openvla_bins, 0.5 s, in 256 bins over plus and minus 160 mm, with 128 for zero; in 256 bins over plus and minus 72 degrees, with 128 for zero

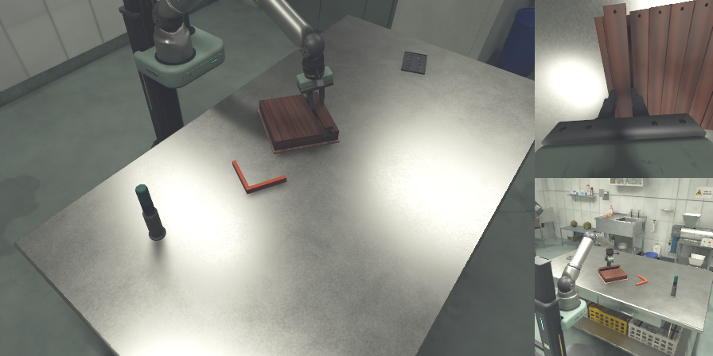R 170 -261 1367, 16 62 77, -96 29 -4, 26. Base. Camera 933, 0 -66 -75

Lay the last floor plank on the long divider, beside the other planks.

127 133 135 128 128 128 0 128 128 128
